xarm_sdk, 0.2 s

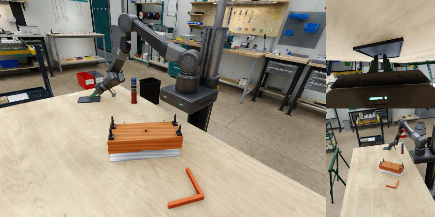R 440 -559 22, 58 -52 -63, 67 74 0, 13. Base. Camera 856 570 552, -64 -61 -48, -71 70 7
arm.set_servo_cartesian([439.6, -559.0, 21.9, 179.9, 51.1, 137.7])
arm.set_gripper_position(100)
base.move(0.0, 0.0, 0.0)

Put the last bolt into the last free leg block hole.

arm.set_servo_cartesian([439.6, -559.1, 19.0, 179.9, 51.1, 137.7])
base.move(0.0, -0.1, 0.0)
